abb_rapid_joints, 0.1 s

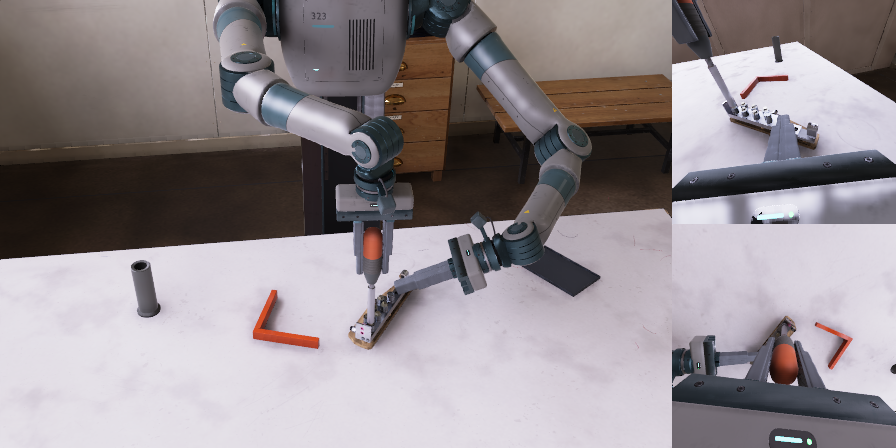R joints 91 -2 -90 45 -87 92 46, 742 40 185, -4 0 -100, 3 -100 0, 35. L joints 43 40 -55 81 -58 58 -81, 629 109 42, 2 -92 -39, -100 -2 0, 0. Torso joints 675. Base. Camera 1829 -33 1032, -82 1 -57, 1 100 -1
T_ROB_R: MoveAbsJ [91.4,-2.4,-90.1,45.4,-87.4,92.1,46.5], vmax, fine, tool0;
T_ROB_R: g_MoveTo 34.8;
T_ROB_L: MoveAbsJ [43.1,40.0,-54.8,80.8,-58.2,58.4,-81.0], vmax, fine, tool0;
T_ROB_L: g_MoveTo 0.0;
Set_torso [675.4];
Set_base [0.0,0.0,0.0];

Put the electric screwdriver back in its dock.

T_ROB_R: MoveAbsJ [94.8,2.2,-88.8,51.6,-85.7,95.3,49.2], vmax, fine, tool0;
T_ROB_R: g_MoveTo 25.3;
T_ROB_L: MoveAbsJ [43.1,40.1,-55.3,80.9,-58.8,58.2,-80.6], vmax, fine, tool0;
Set_base [-0.1,0.0,0.0];
